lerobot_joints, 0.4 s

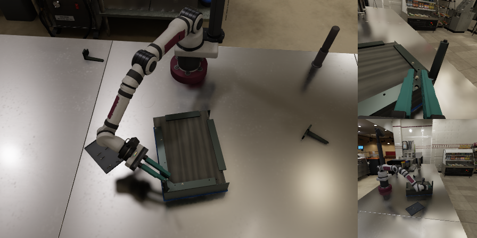R joints 28 78 48 42 97 22, 576 -46 104, 39 86 -34, 92 -40 4, 13. Camera 981 36 1108, -54 -5 -84, -8 100 0
{"j1.pos": 27.8, "j2.pos": 77.6, "j3.pos": 48.4, "j4.pos": 42.4, "j5.pos": 97.5, "j6.pos": 22.5, "grip.pos": 16}

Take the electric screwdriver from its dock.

{"j1.pos": 23.8, "j2.pos": 71.7, "j3.pos": 54.0, "j4.pos": 40.1, "j5.pos": 96.6, "j6.pos": 21.8, "grip.pos": 16}
